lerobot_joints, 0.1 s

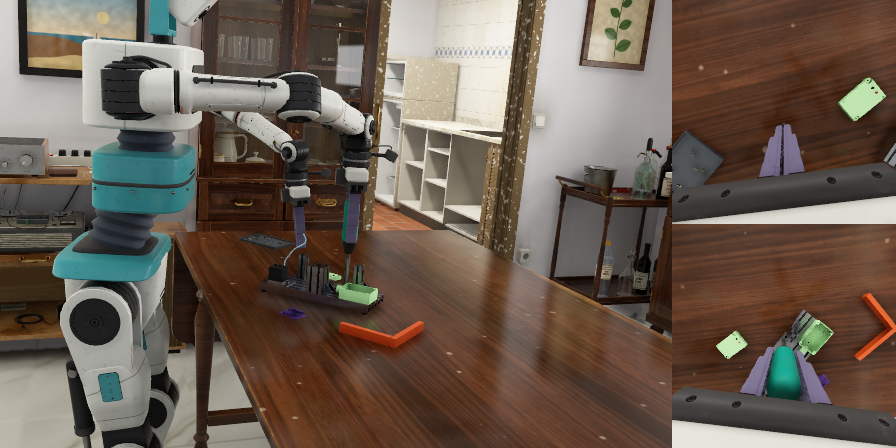R joints 92 -8 -107 57 -79 77 -116, 502 72 915, 0 0 -100, 0 -100 0, 37. L joints 66 75 -94 110 -110 61 49, 399 375 814, 12 -3 -99, 17 -99 5, 2. Torso joints 408. Base. Camera 320 -1539 1292, 9 97 -21, 99 -8 7
{"right_j1.pos": 92.2, "right_j2.pos": -7.8, "right_j3.pos": -107.1, "right_j4.pos": 57.3, "right_j5.pos": -78.8, "right_j6.pos": 77.0, "right_j7.pos": -116.3, "right_grip.pos": 29, "left_j1.pos": 66.1, "left_j2.pos": 75.2, "left_j3.pos": -93.6, "left_j4.pos": 109.9, "left_j5.pos": -109.6, "left_j6.pos": 60.9, "left_j7.pos": 49.5, "left_grip.pos": 1, "t1.pos": 408.4, "forward.pos": 0.0, "left.pos": 0.0, "turn_left.pos": 0.0}

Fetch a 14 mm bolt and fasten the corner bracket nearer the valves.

{"right_j1.pos": 92.2, "right_j2.pos": -7.6, "right_j3.pos": -107.4, "right_j4.pos": 58.1, "right_j5.pos": -79.4, "right_j6.pos": 76.1, "right_j7.pos": -115.6, "right_grip.pos": 0, "left_j1.pos": 68.6, "left_j2.pos": 75.6, "left_j3.pos": -97.2, "left_j4.pos": 112.3, "left_j5.pos": -110.4, "left_j6.pos": 54.3, "left_j7.pos": 31.7, "left_grip.pos": 0, "t1.pos": 407.2, "forward.pos": -0.1, "left.pos": 0.1, "turn_left.pos": 0.0}
